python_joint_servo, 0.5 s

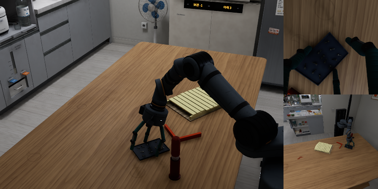R joints -27 57 56 84 16 47 -23, 640 -73 22, 21 24 -95, 63 71 32, 112. Torso joints 710. Base. Camera 189 992 945, 34 -80 -49, -92 -39 -2
arm.servo_j([-0.475, 0.993, 0.979, 1.460, 0.288, 0.814, -0.395])
arm.gripper.move(0.112)
torso.move(0.710)
base.move(0.000, 0.000, 0.000)

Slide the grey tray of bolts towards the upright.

arm.servo_j([-0.467, 1.015, 0.965, 1.483, 0.279, 0.815, -0.419])
arm.gripper.move(0.103)
